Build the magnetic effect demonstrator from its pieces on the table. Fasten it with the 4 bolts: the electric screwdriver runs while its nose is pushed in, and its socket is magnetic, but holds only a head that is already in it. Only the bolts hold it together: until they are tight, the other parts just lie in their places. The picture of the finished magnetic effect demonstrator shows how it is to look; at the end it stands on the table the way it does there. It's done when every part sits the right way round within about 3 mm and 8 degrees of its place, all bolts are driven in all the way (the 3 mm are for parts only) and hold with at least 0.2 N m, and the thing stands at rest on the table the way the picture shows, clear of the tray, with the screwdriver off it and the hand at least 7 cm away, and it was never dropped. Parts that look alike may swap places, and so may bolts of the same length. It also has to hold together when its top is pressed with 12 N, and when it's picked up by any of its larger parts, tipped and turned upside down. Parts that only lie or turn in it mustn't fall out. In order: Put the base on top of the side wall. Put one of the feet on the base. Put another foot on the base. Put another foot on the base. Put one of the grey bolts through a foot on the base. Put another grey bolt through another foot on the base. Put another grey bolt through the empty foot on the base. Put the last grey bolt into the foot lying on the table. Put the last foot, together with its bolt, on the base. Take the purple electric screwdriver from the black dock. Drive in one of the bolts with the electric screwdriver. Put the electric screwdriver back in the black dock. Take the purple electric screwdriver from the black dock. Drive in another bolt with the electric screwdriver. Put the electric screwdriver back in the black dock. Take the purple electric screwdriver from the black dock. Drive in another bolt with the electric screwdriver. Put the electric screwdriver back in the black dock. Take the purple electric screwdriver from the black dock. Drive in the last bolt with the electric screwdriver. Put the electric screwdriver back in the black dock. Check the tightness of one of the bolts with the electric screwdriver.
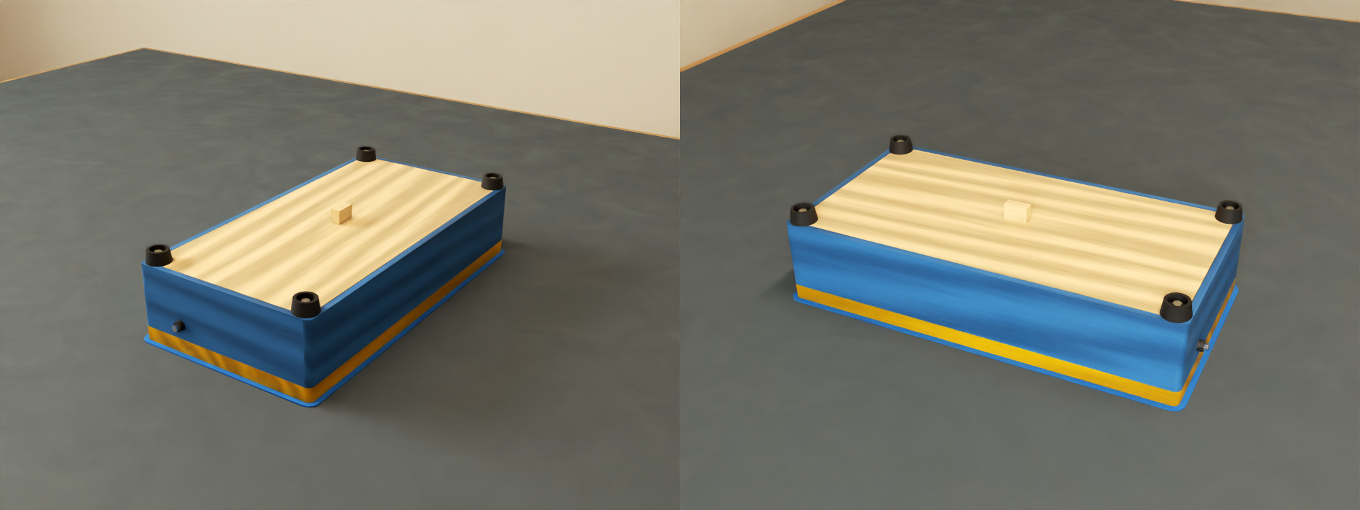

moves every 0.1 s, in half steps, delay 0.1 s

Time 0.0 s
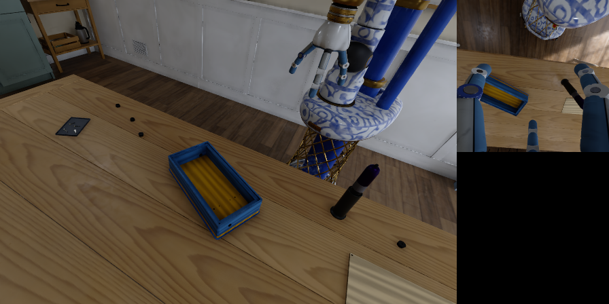C543 R569562395500600500562500421142t500418647i571541647m429541647e623477453

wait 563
R500494500
R500480500e500480500
R500466500e500462500
R500460500e498454498
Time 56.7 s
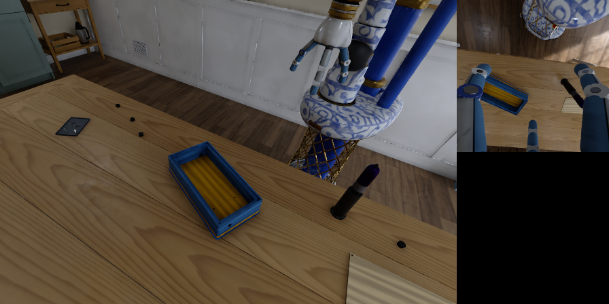C543 R569558395500600500562500421142t500418647i571541647m429541647e623473453

R500466500e500464500
R500480500
hold
hold
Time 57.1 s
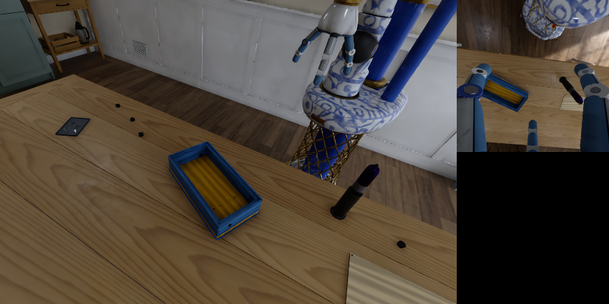C543 R569553395500600500562500421142t500418647i571541647m429541647e623469453

hold
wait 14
B501500501
B506500507
B514501517
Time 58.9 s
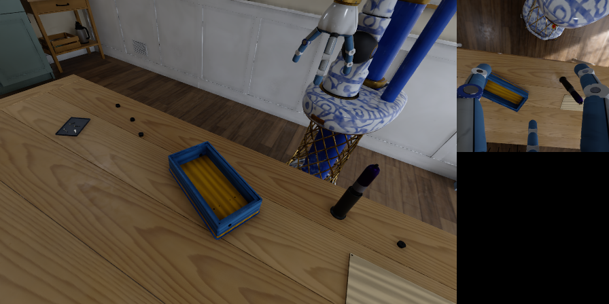C543 R569553395500600500562500421142t500418647i571541647m429541647e622469453

B522502528
B529503538
B535504545
B540504551
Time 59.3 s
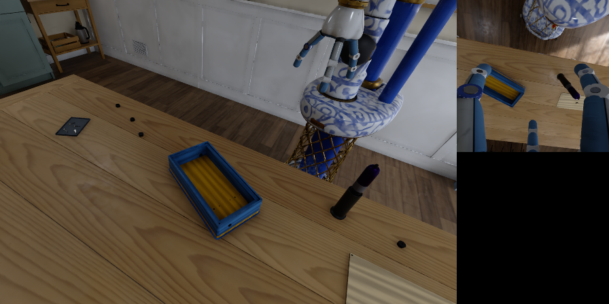C543 R568553382500600500569500427142t500418647i571541647m429541647e615469443

B543504554
B544505556
B543505555
B540504551
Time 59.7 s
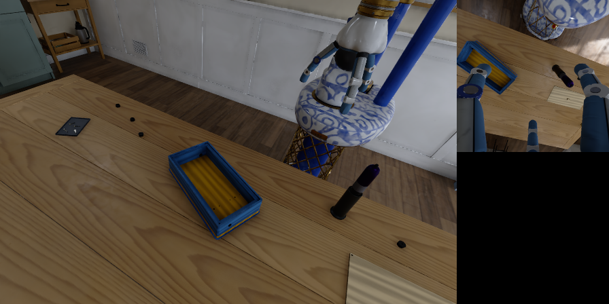C543 R570553359500600500579500439142t500418647i571541647m429541647e607469426

B535503544
B528503536
B521502527
B513501516
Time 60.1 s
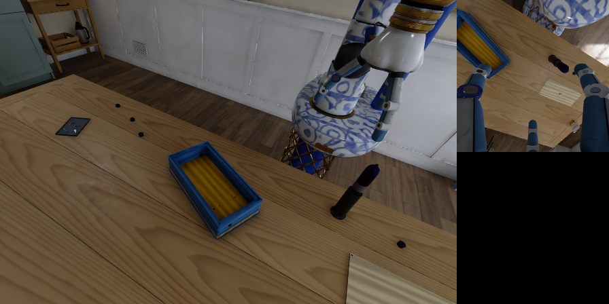C543 R574553341500600500586500450142t500418647i571541647m429541647e603469414

hold
hold
hold
hold
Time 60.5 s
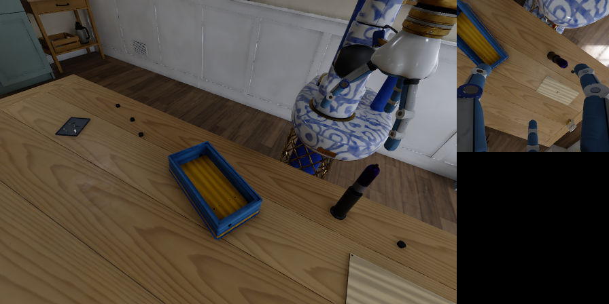C543 R575553339500600500587500451142t500418647i571541647m429541647e602469413

hold
hold
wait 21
Rt500502500i499499500m501499500
R509500489t500507500i494497500m506497500
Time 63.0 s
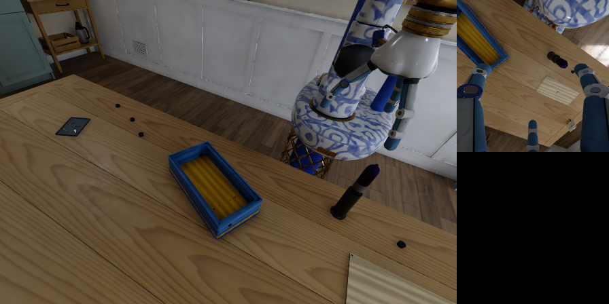C543 R575553339500600500587500451142t500418647i571541647m429541647e602469413

R521498474t500512500i490494500m510494500
R535498453t500511500i490495500m510495500
R549498435t500509500i491495500m509495500
R558498422t500506500i491495500m509495500
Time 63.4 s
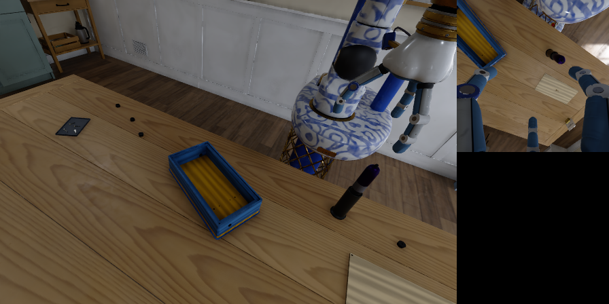C543 R580553331500600501587501451124t500430647i560535647m440535647e601470406

R563498416t500505500i491495500m509495500
R563500416t500505500i491495500m509495500
R565504416t500506500i491495500m509495500
R563516420498498498500t500507500i491494500m509494500
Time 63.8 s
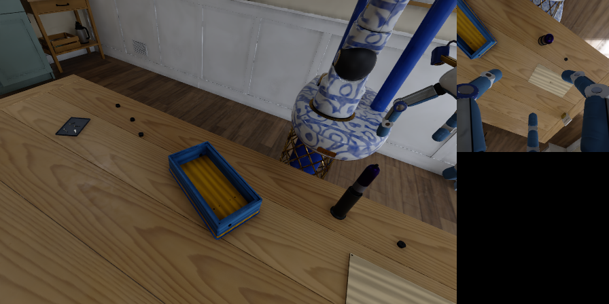C543 R594553314499600501587501451104t500437647i550529647m450529647e599473391

R560530424t500508500i491494500m509494500
R556548427t500508500i490494500m510494500
R549566435t500508500i490494500m510494500
R542580442t500508500i489494500m511494500
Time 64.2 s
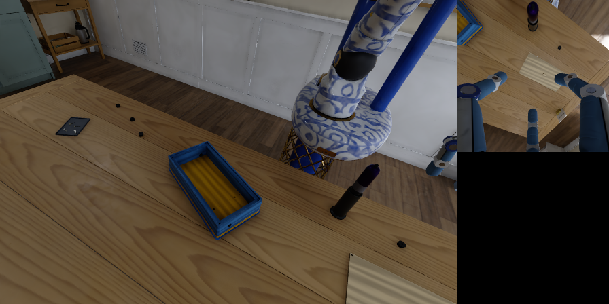C543 R606561298500600501588501452081t500447647i540523647m460523647e600481375

R535584449t500508500i489494500m511494500
R531588455t500511500i489494500m511494500
R526592460t500512499i488493499m512494499
R522596466t500513500i493496500m507496500
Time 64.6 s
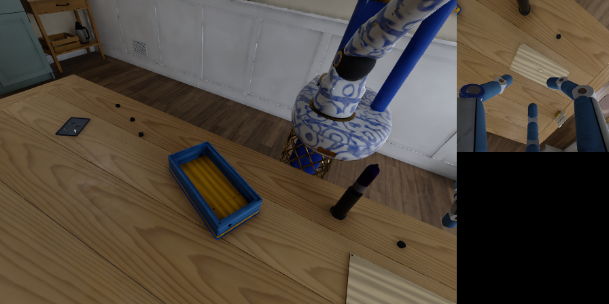C543 R613579287500600501588500452055t500458647i527516647m473516647e602491361

R519600472498498500500t500513500i495497500m505497500
R519602476t500512500i496498500m504498500
R516602478t500504499i497498499m503498499
R514602479t500507497i489493495m511493495
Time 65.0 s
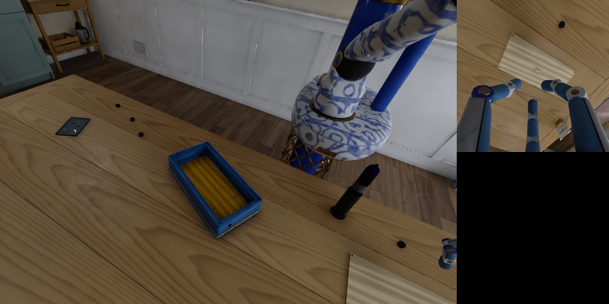C543 R618600281500600501588500452034t500473647i520512647m480512647e604502351

R512598481t500512495i482490491m518489491
R512588483t500516494i480488489m521488489
R512574485t500511496i487493493m513493493
R507552489t500494504i513508506m487508506
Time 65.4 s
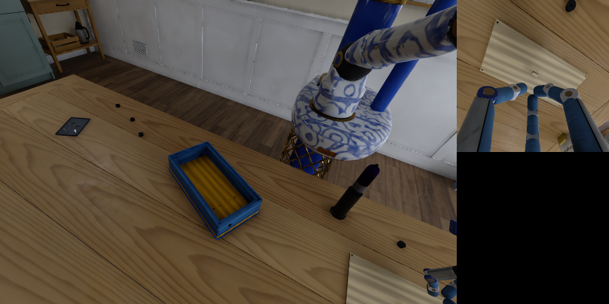C543 R621620277500600501588500452002t500486641i506502640m494502640e606515343

R505534494i513510507
R502516496
R500506500t500497502
hold
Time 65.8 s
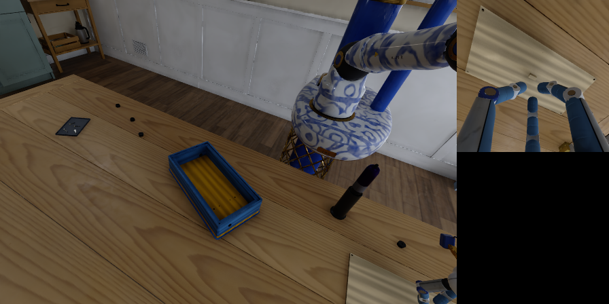C543 R622627275500600501588500453026t500478646i518510646m482510646e607518341

hold
hold
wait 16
R500500500
R498510502
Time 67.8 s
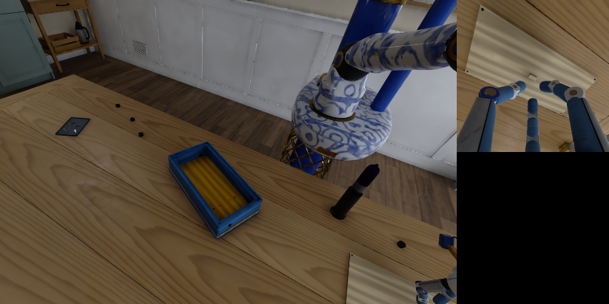C543 R622627276500600500588500453028t500478647i519511646m481511646e607518341

R498522504
R495534506500498500500
R495540508
R495534506
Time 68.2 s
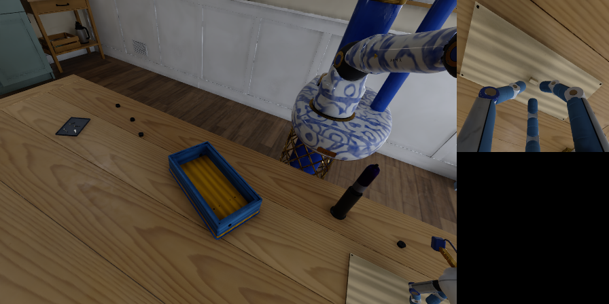C543 R621633277500600501588500453028t500478647i519511646m481511646e607521340

R498524504
R500520502
R500518502
R500514500
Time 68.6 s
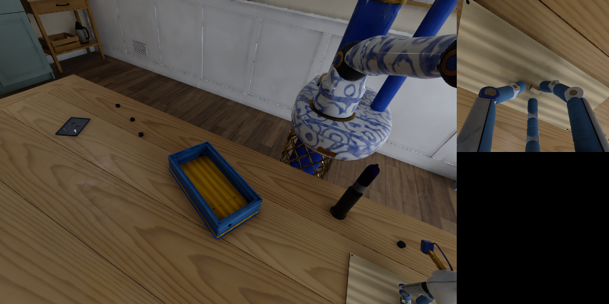C543 R621638277500600501588500453028t500478647i519511646m481511646e607524339

R500512502t500503500i498499500m501500501
R500508502t500502499i498499499m501500500
R500506502t500508497i491495496m509495496
Rt500514494i483490491m517490491
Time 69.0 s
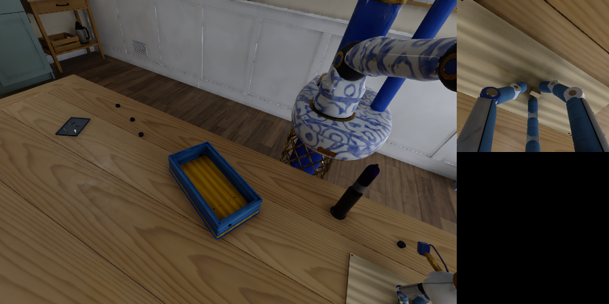C543 R621640277500600500588500453023t500481646i516509645m482510646e607525339

R500504500t500520490i476486485m524486485
R500504500t500516491m520489487
R500502500t500512494i482491489m518491489
R500504500i482493489m518493489
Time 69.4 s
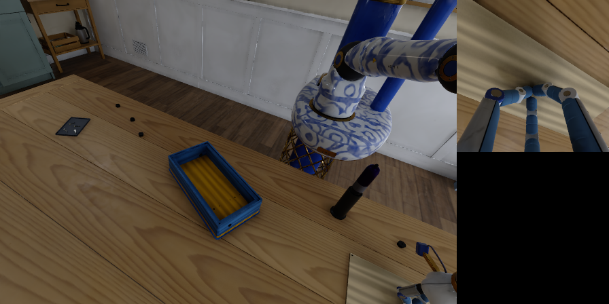C543 R621641278500600500588500453002t500492642i509502642m491503642e607525338

Ri482494489
R502504498
hold
Ri481495489m518494490
hold
Rm518495489
hold
hold
Ri480496488m519495489
hold
Rm519496489
hold
hold
hold
Rt500509495
hold
hold
Ri479497488
Rm520496488
Ri479497487
hold
Rt500508495
hold
hold
Rt500508496i478497487
hold
Rm521496488
hold
hold
Ri478497486
Rt500507496m521496487
hold
Ri477497486
hold
Rm522497487
hold
hold
hold
Rt500506497
hold
hold
Ri476497485
hold
hold
Ri476498485m523497486
hold
Ri476498486
Rt500505497i477498486
hold
Ri476498486
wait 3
Rt500505498
hold
R502500498i476499486
R502486500i476498485m524497486
R496468500i475498484m524497485
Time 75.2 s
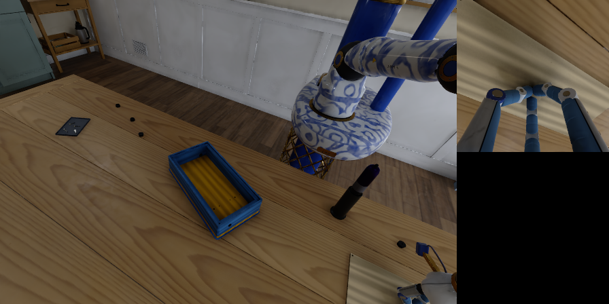C543 R621640277500600500588500453002t500492642i508503642m491504642e607525339

R478446498500502500500t500504498
R460434496500506500500i476497485m523497485
R442432494500508500500t500503498i476498485m523497486
R430436495500508500500m523497485
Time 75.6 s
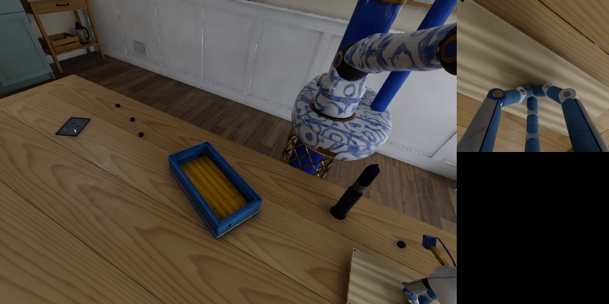C543 R613627277500600500587500450002t500492642i508504643m491504643e602516342

R418446498500508500500i476497484m524496485
R407460504502508500500
R404478512502508500500
R402490518500508500500t500502499
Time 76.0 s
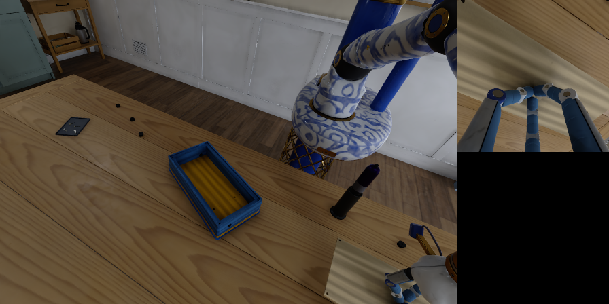C543 R595619278500600500584500445002t500493642i508504642m491505643e592511346

R401494522500508500500
R403496528500508502500i475497484
R406498536500508502500
R409500545500508500500e464482522
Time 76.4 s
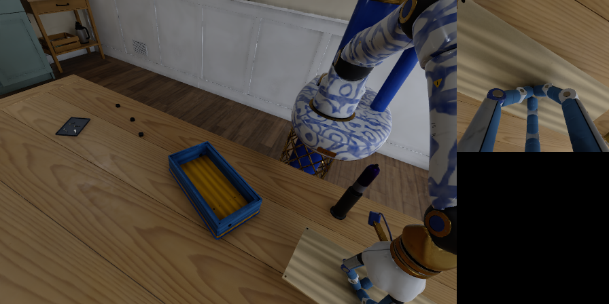C543 R574618284500600500580500440002t500492642i508504643m491505643e582508350

R412498551502508500500m524497485
R418496556502508500500
R423496560500508500500
R427498563500508500500i476497484
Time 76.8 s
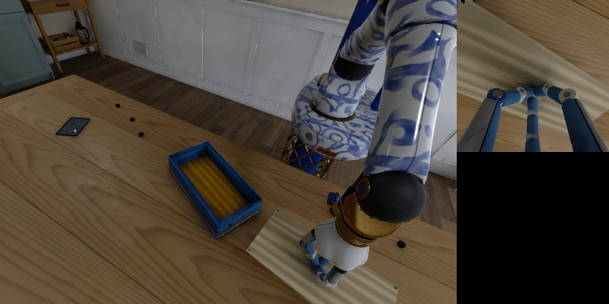C543 R556618296500600500577500436002t500492642i508504643m491505643e574503356

R427498565500508500500t500501499
R427498567502508500500m525497484
R427498569502508500500i475497484
R427498569500508502500
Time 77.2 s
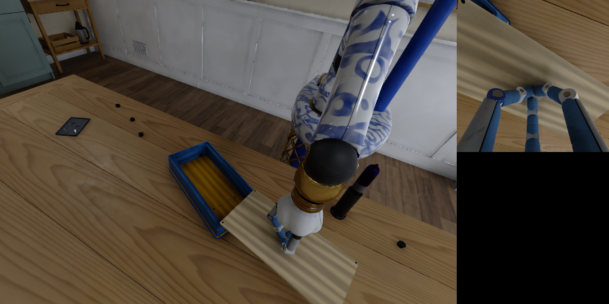C543 R541618310500600500573500431003t500492642i508504643m491505643e567500364

R426498571500508500500i476497484
R427498569502508500500m524497485
R425498569502508500500
R426498571500508500500m524496484
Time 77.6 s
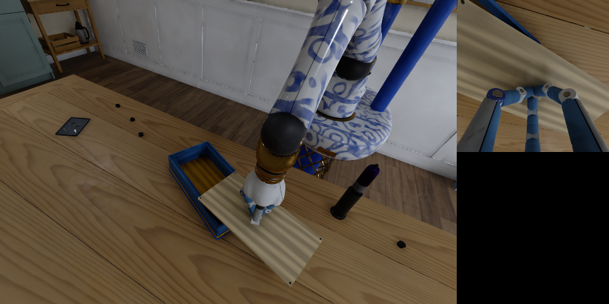C543 R525618325500600501568500427003t500492642i508504643m491505643e559498372

R426498571500508500500i475496484m525496484
R426498571500508500500t500501500i475496483
R430498569500508500500
R430498569500508500500i475497484
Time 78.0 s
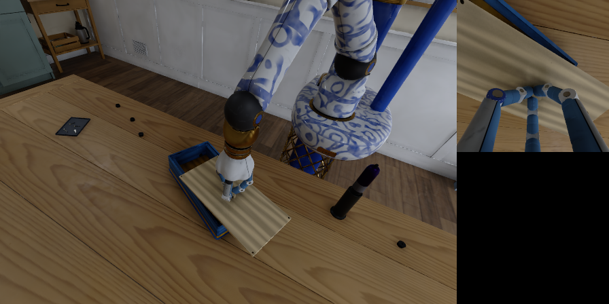C543 R510618340501600500564500423003t500492642i508504643m491505643e552498381

R429496569500508502500
R431498565502508502500
R440506556502508500500
R451512543500506500500
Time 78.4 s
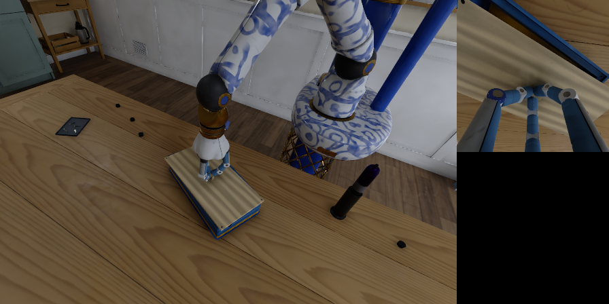C543 R496618354501600501559500420003t500492643i508504643m491505643e545500388

R467512531
R482508518500502502500i475496483
R493504507
hold
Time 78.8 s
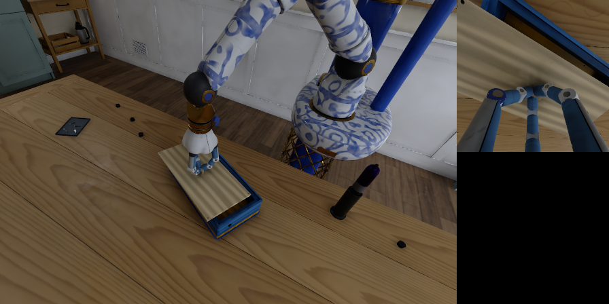C543 R491620359500600500558500418003t500492643i508504643m491505643e543502390

hold
hold
hold
hold
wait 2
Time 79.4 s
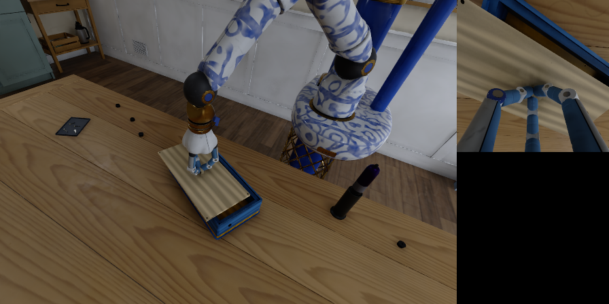C543 R491620359500600500558500418003t500492643i508504643m491505643e543502390

hold
hold
hold
hold
hold
hold
hold
hold
hold
hold
hold
hold
hold
hold
hold
hold
Rm525496483
hold
hold
Rm525496484
Rt501500500
hold
hold
hold
hold
hold
Rm525496483
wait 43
Rt500499500
hold
hold
Rt500511493i483491488m517491488
hold
hold
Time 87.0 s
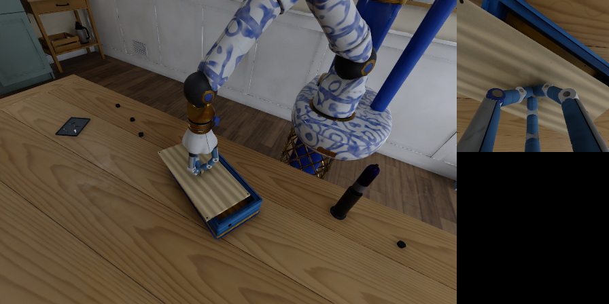C543 R491620359500600500558500418002t500493642i509502642m491503642e543502390

Rt500509495i482493488m518492488
hold
Rm519493488
hold
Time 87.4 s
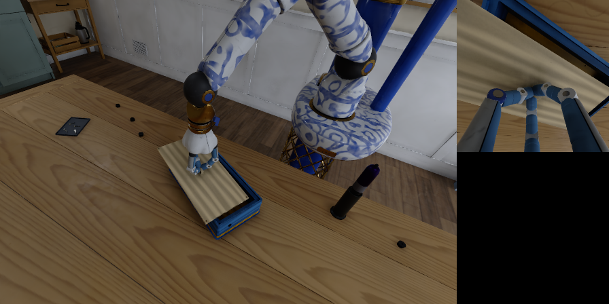C543 R491620359500600500558500418001t500494641i509502642m491503642e543502390

Ri481494488m519494488
hold
Rt500507496i481495488
hold
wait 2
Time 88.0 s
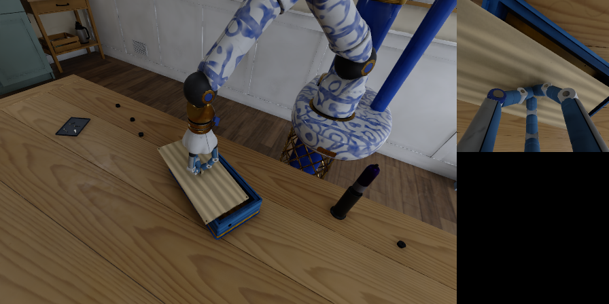C543 R491620359500600500558500418001t500494641i508502642m491503642e543502390

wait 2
Rm520495488
Ri480496488
hold
Ri480496487m520495487
hold
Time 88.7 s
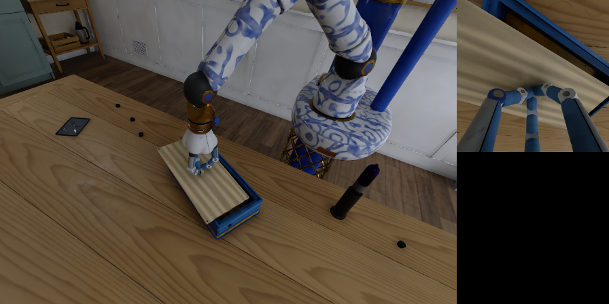C543 R491620359500600500558500418001t500494641i508503642m491504643e543502390

Rt500506496
hold
Ri479495487
Rm521494487
Rt500505497
Ri479496486m521495486
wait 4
Ri478496486m522495486
hold
Rt500504498
hold
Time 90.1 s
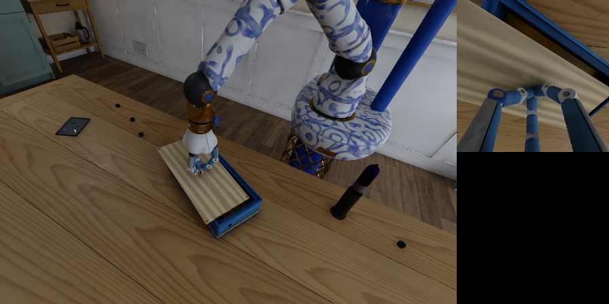C543 R491620359500600500558500418001t500494641i508503642m491504642e543502390

hold
Rm522495485
Ri478496485
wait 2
Rt500504498
Ri477496485m523495485
hold
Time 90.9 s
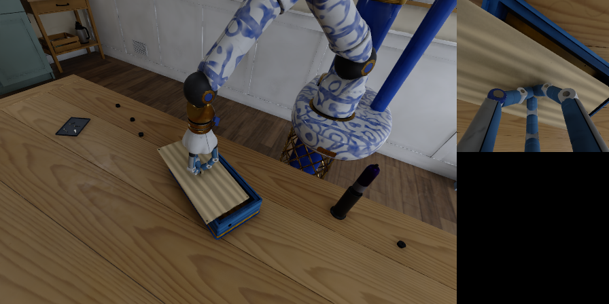C543 R491620359500600500558500418001t500494642i508503642m491504642e543502390

hold
Rt500503498
hold
hold
hold
Rm523495484
hold
hold
Ri476497484m524495484
hold
Rt500502499
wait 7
Rt500502499
hold
Ri475497484
hold
Rt500501499
Rm524496484
hold
hold
hold
hold
Rt500501500i475498484
hold
hold
hold
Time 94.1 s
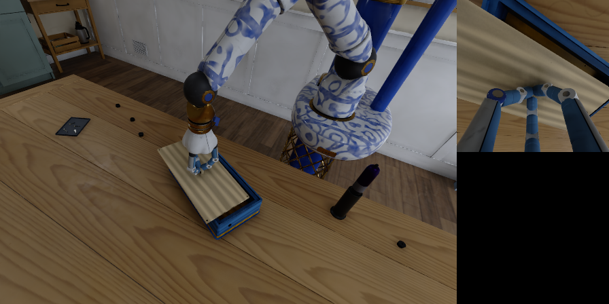C543 R491620359500600500558500418002t500493642i508503642m491504642e543502390

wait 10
Rm525497484
hold
hold
Ri476498485m524497485
hold
Ri476498484m524497484
Ri475498484m525497484
hold
hold
Ri476498485m524497485
hold
Ri476498484m525497484
Rt500500499i475498484
hold
Ri476498484
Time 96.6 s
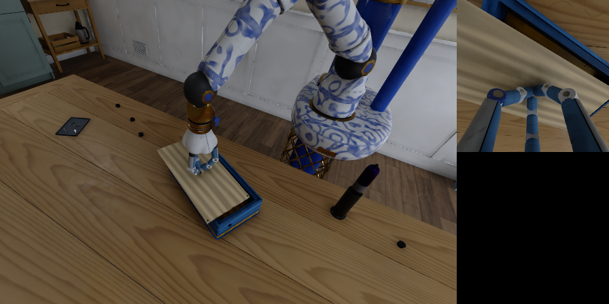C543 R491620359500600500558500418002t500492642i508503642m491504642e543502390

Rt500500501m524497484
hold
Rt500510494i483492488m517491488
hold
Rt500509494
Rt500508495i482493488m518493488
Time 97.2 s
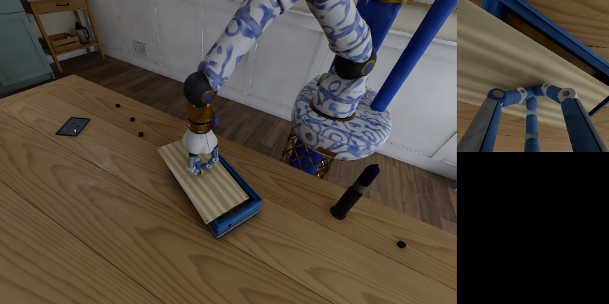C543 R491620359500600500558500418000t500494641i509502642m490502642e543502390

Rt500507495
Ri482494488
hold
Rm519494488
Rt500507496
hold
hold
Rm519495488
Ri481495488
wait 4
Rm520495488
hold
hold
Rt500506496
Ri480495487
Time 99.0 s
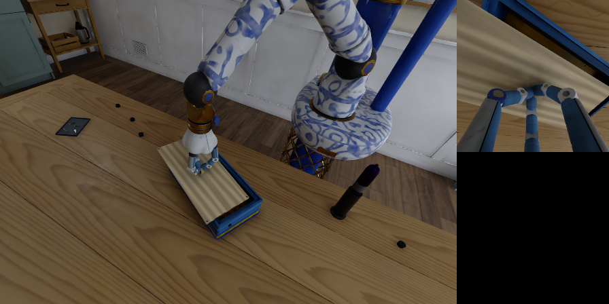C543 R491620359500600500558500418000t500494641i509502642m491503642e543502390

hold
Rm520496487
hold
Rt500506497
hold
R504500502498500498500m521496487
R518500504492502499500
R531502507488502499500
R535502510488502499500
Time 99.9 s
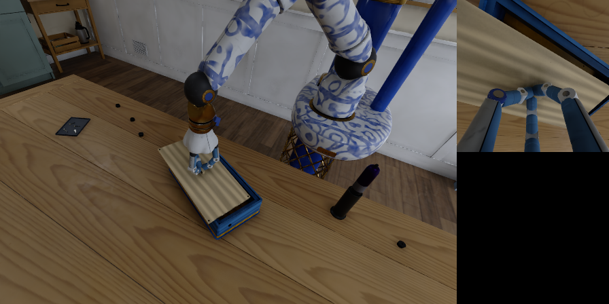C543 R493621359500600497557497418000t500494642i509502642m491503642e543500393

R527502507490504499500t500505497i479495487
R518506504
R508510501i479496486
R502510496498500500500
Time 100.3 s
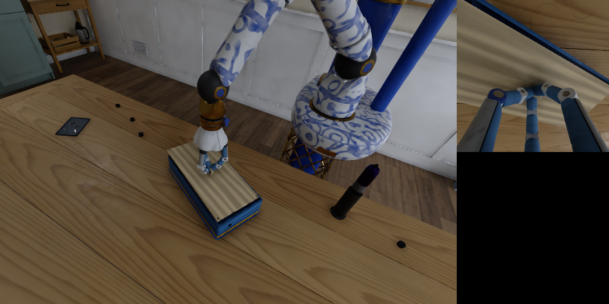C543 R499622360500600491556493417000t500494642i509502642m491503642e544498395

R502506496
R504502496m521495486
R505500494
R503502494498500498500t500504497
